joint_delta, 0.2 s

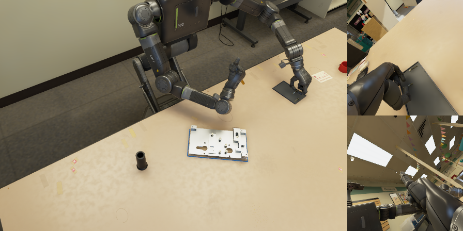R joints 36 -1 -30 62 147 -94 -14, 373 41 258, -87 30 39, 49 64 60, 0, tips 67 94 79, 21 35 72, 5 30 67, -11 26 62, -27 39 74. L joints 43 56 -50 85 45 -51 33, 556 389 11, 0 0 -100, -100 -7 0, 5, tips 17 -32 107, 18 -62 108, 6 -43 74, -10 -40 66, -21 -39 59. Torso joints 272. Base. Camera 1072 -720 1057, -54 35 -77, 54 84 0

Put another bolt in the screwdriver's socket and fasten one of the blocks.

R501500500500500499499500t498501501i500500496m500503494r500502495l500500497 L500501499498506504492500t500500500i500500500m500500500r500500499l500500500 B500500500
